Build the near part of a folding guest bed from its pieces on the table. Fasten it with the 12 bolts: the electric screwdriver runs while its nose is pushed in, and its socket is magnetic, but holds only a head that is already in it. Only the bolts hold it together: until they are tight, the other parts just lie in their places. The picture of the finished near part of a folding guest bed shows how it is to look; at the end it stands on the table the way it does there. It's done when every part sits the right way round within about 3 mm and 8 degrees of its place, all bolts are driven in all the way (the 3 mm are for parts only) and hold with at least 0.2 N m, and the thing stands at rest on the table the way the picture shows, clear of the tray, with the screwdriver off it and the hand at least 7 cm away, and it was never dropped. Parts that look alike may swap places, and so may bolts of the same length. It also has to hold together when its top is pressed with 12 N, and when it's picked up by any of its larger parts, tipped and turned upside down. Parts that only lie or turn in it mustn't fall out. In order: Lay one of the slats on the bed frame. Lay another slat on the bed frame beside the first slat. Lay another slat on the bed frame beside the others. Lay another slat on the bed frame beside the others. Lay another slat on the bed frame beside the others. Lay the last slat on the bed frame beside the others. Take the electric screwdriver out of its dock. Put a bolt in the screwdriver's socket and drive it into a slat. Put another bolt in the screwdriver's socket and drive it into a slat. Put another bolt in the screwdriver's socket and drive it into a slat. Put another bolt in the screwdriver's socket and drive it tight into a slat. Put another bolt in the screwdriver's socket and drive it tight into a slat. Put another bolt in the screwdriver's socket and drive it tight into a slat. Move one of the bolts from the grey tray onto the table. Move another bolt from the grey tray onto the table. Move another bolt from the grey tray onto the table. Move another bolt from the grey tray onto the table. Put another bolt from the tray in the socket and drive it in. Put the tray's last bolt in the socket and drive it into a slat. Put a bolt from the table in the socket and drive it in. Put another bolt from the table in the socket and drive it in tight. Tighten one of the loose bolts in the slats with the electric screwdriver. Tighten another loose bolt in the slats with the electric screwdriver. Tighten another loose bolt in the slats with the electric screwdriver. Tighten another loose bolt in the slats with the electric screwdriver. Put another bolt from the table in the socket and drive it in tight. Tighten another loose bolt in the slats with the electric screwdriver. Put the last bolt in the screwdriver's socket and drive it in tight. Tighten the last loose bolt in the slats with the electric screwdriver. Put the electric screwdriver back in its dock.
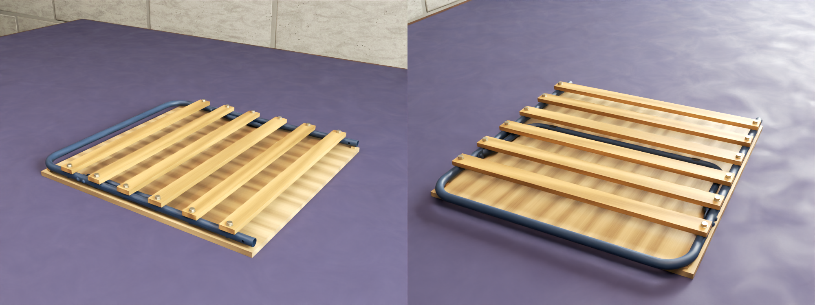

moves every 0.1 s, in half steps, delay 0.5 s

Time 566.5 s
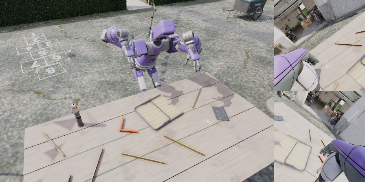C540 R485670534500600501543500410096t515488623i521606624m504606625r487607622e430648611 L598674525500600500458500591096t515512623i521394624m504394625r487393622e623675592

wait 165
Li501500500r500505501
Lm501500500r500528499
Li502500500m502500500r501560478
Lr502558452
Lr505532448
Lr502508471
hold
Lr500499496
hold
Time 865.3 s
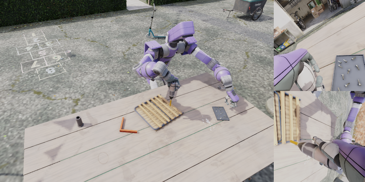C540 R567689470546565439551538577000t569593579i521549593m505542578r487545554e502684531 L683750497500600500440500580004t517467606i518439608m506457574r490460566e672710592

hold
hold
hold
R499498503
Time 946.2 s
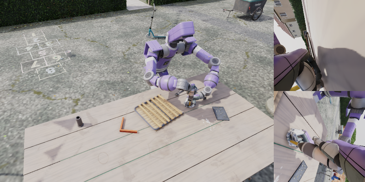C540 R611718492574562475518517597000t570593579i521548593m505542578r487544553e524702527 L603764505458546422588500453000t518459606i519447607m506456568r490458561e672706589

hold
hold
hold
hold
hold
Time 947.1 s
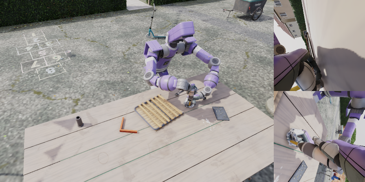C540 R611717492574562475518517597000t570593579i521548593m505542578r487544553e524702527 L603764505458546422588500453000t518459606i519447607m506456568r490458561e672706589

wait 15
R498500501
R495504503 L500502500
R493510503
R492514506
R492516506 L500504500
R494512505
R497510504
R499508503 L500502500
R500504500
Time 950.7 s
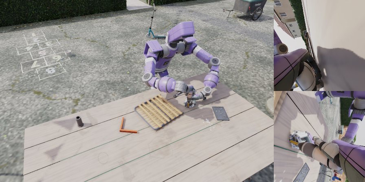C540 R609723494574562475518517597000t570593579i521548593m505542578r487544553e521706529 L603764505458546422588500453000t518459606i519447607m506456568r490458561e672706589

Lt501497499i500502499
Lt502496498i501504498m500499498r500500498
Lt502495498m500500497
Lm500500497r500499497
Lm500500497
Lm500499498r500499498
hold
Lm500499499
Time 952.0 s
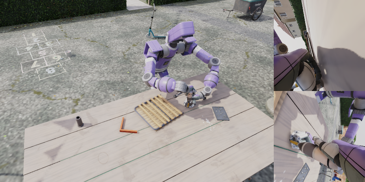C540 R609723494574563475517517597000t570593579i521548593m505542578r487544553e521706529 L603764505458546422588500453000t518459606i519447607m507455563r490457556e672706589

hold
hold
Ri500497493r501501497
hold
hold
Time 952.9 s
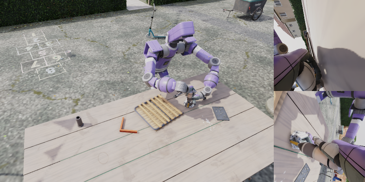C540 R610724494574563476517517597000t570593579i521547592m505542577r487544553e521706529 L603764505458546422588500453000t518459606i519447607m507455563r490457555e672706589

R500502500
R500498500
R499494498
R499492498
R498486496
R496482497
R498478496 Lt502495497
R502476495 L500504500
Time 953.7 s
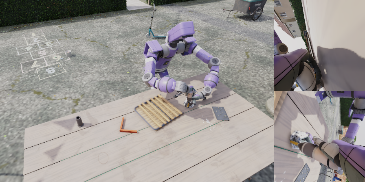C540 R610724494574563476517517597000t570593579i521547592m505542577r487544553e521706529 L603764505458546422588500453000t518459606i519447607m507455563r490457555e672706589

R506478493 Lt500497498i500502499m500500501r500500501
R508482494 Li500503499
R506488495 Lt500496498
L500504500
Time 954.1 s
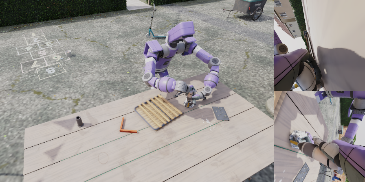C540 R609722494574562475518517597000t570593579i521547592m505542577r487544553e521705528 L603764505458546422588500453000t518458606i520448607m507455563r490457555e672706589

R500498500 Lm500500499
Li501504499r500500499
hold
hold
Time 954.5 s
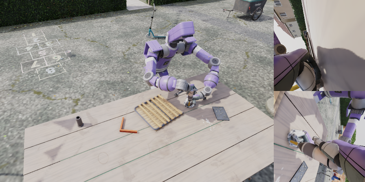C540 R611718492574562476517517597000t570593579i521547592m505542577r487544553e524703528 L603764505458546422588500453000t518458605i519448606m507455563r490457556e672706589

hold
hold
hold
hold
hold
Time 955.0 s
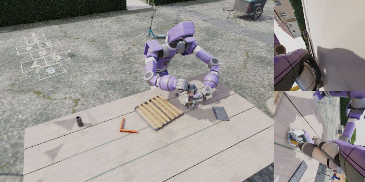C540 R611717492574562475518517597000t570593579i521547592m505542577r487544553e524703528 L603764505458546422588500453000t518458606i520448607m507455562r490457555e672706589

hold
hold
hold
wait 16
R495492494 L503498507t500497498i500502499m500501502r500500501
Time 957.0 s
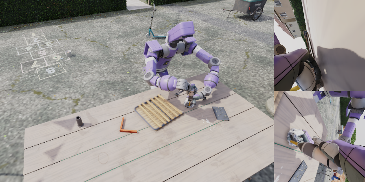C540 R611717492574562475518517597000t570593579i521547592m505542577r487544553e524703528 L603764505458546422588500453000t518458606i520448607m507455562r490457555e672706589

R486482485 L508488516t500499499i499500500m500501505r500501505
R478470477 L514472524t500506500i499493501m500501510r500502508
R473462471499504503500 L516458530t500502500i499497501r500500507
R462458467497510504500 L518450529502492499500t500507501i499494501r500501505
R451454461495516504500e473466499 L517442523507480497500t500506501i499495500m500500502r500501503
R436458453494524505500 L520438515514468496500m500500502
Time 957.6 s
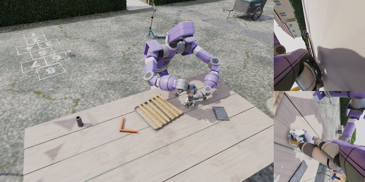C540 R609716490574562475518517597000t570593579i521547592m505542577r487544553e524702527 L604763507458546422588500453000t518458606i519448607m507456565r490457557e673705591

R429468448494530507500 L521444508520458495500
R422478442495534509500 L523452502522448496500
R422486442495534509500 L524464500525444497500
R419492441493536508500e456484510 L528474498527440501500
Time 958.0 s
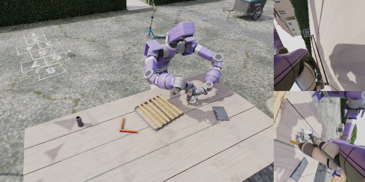C540 R602708483572563469524520595000t570593579i521547592m505542577r487544553e522696527 L608753512465548420591500460001t518465606i518441608m507456573r490459565e681695597

R421498440494536510500 L531482494526438503500
R422502442495536509500 L530488493524440504500
R421506440495536509500 L531490492525440506500
R421510440496536511500 L531490492525440510500e466454485
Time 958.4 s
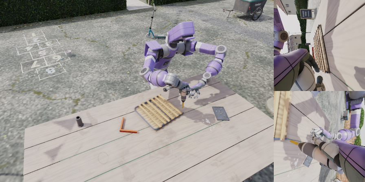C540 R585703471559564452543525587000t570593579i521547592m505542577r487544553e513692528 L614744513495561421600501494005t518467607i518439608m507456574r490460566e682676598

R422514442496536511500 L533490491522440514500e480480490
R430520445496534511500 L535494490520440515500e495504494
R434528450498530510500 L535496490519442517500e508526494
R447534459499526507500 L537500489518442520500
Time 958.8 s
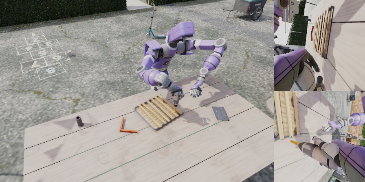C540 R567704457541565436563531571000t570593579i521547592m505542577r487544553e506690530 L622741512524575439592501538005t518467607i518439608m507456574r490460566e674661595

R459538469498520505500 L541502489515440522500
R476528483500512504500 L541504489510440522500
R490510494 L542502487509440524500
L545504487506440526500
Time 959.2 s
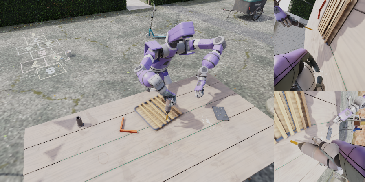C540 R551708445520565427576538554000t570593579i521547592m505542577r487544553e504689531 L630740511537586465567501574005t518467607i518439608m507456574r490460566e673661593

R502498504 L546506489503440525500
L546508489500440524500e504514498
R501498502502500499500 L546508489499440525500
R501498502 L546510489494442525500
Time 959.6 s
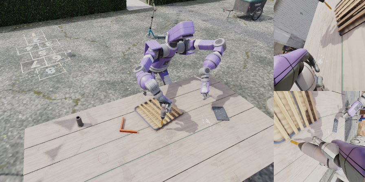C540 R544714440510565424580540545000t570593579i521547592m505542577r487544553e504690531 L639741509531595490528501596005t518467607i518439608m507456574r490460566e673664592

L548512490491440524500e507520501
R501496502 L548512490489440523500
L547514491488442521500
L547520491485440520500
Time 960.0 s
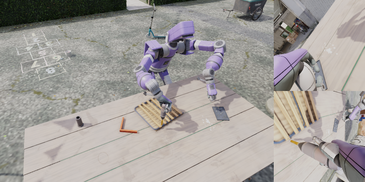C540 R544714440510565425580540545000t570593579i521547592m505542577r487544553e504690531 L648743507514599501484501599005t518467607i518439608m507456574r490460566e674668592

L544524490482440518500e503524496
Re497500499 L544528490481444516500
L542536491480446514500
L536536492481452511500
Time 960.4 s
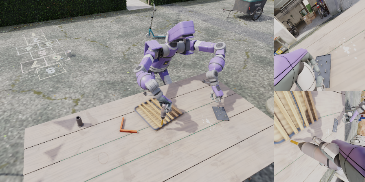C540 R544714440511565425580540545000t570593579i521547592m505542577r487544553e504690531 L657746505496600496443501582005t518467607i518439608m507456574r490460566e676673592

L527546496486462507500
L516530497490478502500
hold
L502502499500498500500
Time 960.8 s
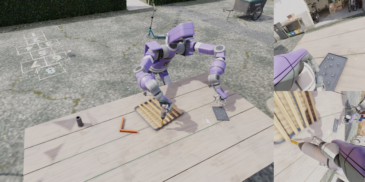C540 R545714440511565425580540545000t570593579i521547592m505542577r487544553e503690531 L666751502489597480415501552005t518467607i518439608m507456574r490460566e677679591

L500500500
hold
hold
hold
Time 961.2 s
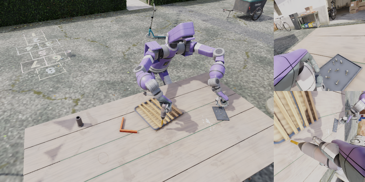C540 R545714440511565425580540545000t570593579i521547592m505542577r487544553e503690531 L670758501490595471406501535005t518467607i518439608m507456574r490460566e676684590

hold
hold
hold
hold
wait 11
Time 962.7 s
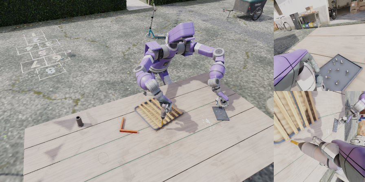C540 R545714440511565425580540545000t570593579i521547592m505542577r487544553e503690531 L670758501490595471406501535005t518467607i518439608m507456574r490460566e676684590

hold
hold
hold
hold
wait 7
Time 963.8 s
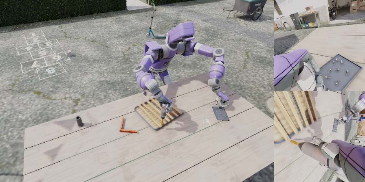C540 R545714440511565425580540545000t570593579i521547592m505542577r487544553e503690531 L670758501490595471406501535005t518467607i518439608m507456574r490460566e676684590

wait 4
R499500503
R495502504
R492506506
R490508507
R493506508
hold
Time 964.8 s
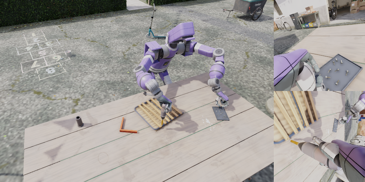C540 R545714440511565425580540545000t570593579i521547592m505542577r487544553e503690531 L670758501490595471406501535005t518467607i518439608m507456574r490460566e676684590

R499498503
hold
hold
hold
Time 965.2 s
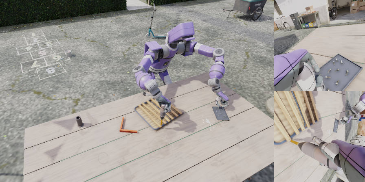C540 R543716441511565425580540545000t570593579i521547592m505542577r487544553e501691532 L670758501490595471406501535005t518467607i518439608m507456574r490460566e676684590

hold
hold
hold
hold
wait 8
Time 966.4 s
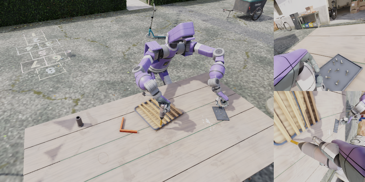C540 R543716441511565425580540545000t570593579i521547592m505542577r487544553e501691532 L670758501490595471406501535005t518467607i518439608m507456574r490460566e676684590

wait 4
R498500501
R498502501
R498504501
hold
R501500502
R501500502
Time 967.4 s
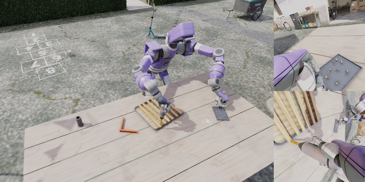C540 R543716441511565425580540545000t570593579i521547592m505542577r487544553e501691532 L670758501490595471406501535005t518467607i518439608m507456574r490460566e676684590

hold
R499500503
R499500503
R501502502
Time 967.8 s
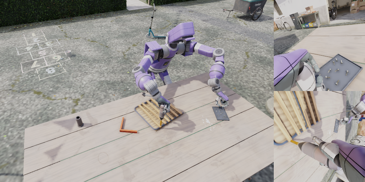C540 R543717441511565425580540545000t570593579i521547592m505542577r487544553e501692532 L670758501490595471406501535005t518467607i518439608m507456574r490460566e676684590

R500502500m500500493
R500498500
hold
hold
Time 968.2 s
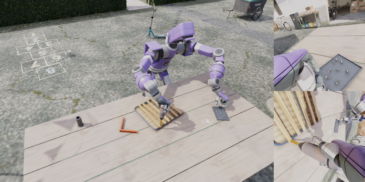C540 R542717442511565425580540545000t570593579i521547592m505541577r487544553e500692532 L670758501490595471406501535005t518467607i518439608m507456574r490460566e676684590

hold
hold
hold
hold
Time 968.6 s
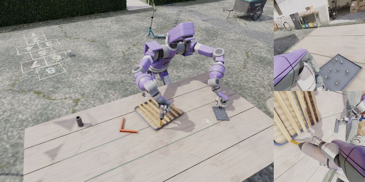C540 R543718441511565425580540545000t570593579i521547592m505541577r487544553e501692532 L670758501490595471406501535005t518467607i518439608m507456574r490460566e676684590

R500498500
R500500500
hold
R501500502i500497494
R501500502
hold
R499500503
hold
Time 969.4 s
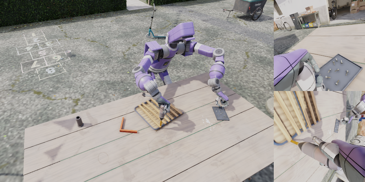C540 R543718441511565425580540546000t570593579i521547592m505541577r487544553e501692532 L670758501490595471406501535005t518467607i518439608m507456574r490460566e676684590

R499500503
R499500503
hold
R501500502
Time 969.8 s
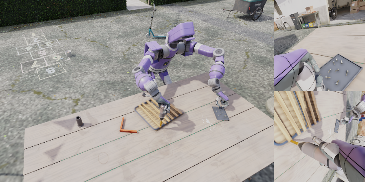C540 R543718441511565425580540545000t570593579i521547592m505541577r487544553e501692532 L670758501490595471406501535005t518467607i518439608m507456574r490460566e676684590

R501500502
R501500502
R501502502
hold
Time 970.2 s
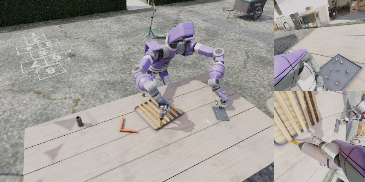C540 R542719441511565425580540545000t570593579i521547592m505541577r487544553e500693532 L670758501490595471406501535005t518467607i518439608m507456574r490460566e676684590

R500498500
R500498500r500501497
hold
hold
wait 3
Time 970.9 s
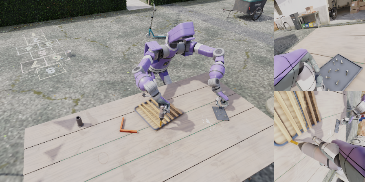C540 R543719442511565425580540546000t570593579i521547592m505541577r487544552e500693532 L670758501490595471406501535005t518467607i518439608m507456574r490460566e676684590

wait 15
R499498503
R500500504
R502500504
R504500503
Ri500497493
R499500503
R496500500
R495500498
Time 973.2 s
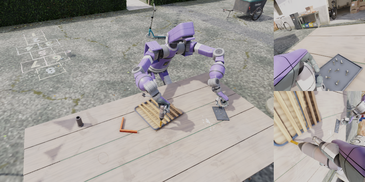C540 R543719442511565425580540545000t570593579i521547592m505541577r487544552e500693533 L670758501490595471406501535005t518467607i518439608m507456574r490460566e676684590

R498500496
R503498496
R504498500
R506498504
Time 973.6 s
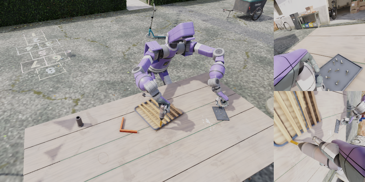C540 R542719442511565425580540545000t570593579i521547592m505541577r487544552e500693533 L670758501490595471406501535005t518467607i518439608m507456574r490460566e676684590

R501498506
R496498506
R492498502
R492500497
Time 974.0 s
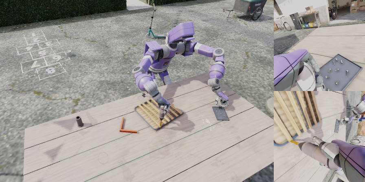C540 R543719442511565425580540546000t570593579i521547592m505541577r487544552e501693532 L670758501490595471406501535005t518467607i518439608m507456574r490460566e676684590

R499500494
R506500495r501502497
R509498500
R507498506
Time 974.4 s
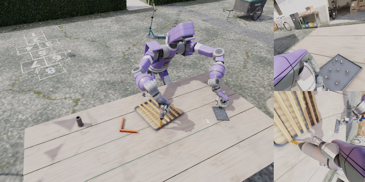C540 R542719442511565425580540545000t570593579i521547592m505541577r487544552e499693533 L670758501490595471406501535005t518467607i518439608m507456574r490460566e676684590

R501498506
R494500505
R492498502
R495500498
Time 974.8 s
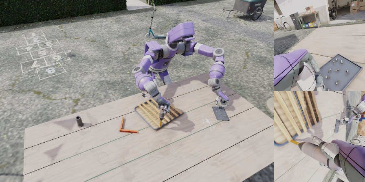C540 R543719441511565425580540546000t570593579i521546592m505541577r487544552e501693532 L670758501490595471406501535005t518467607i518439608m507456574r490460566e676684590

R500500496
R505498496
R506498499
R504498503
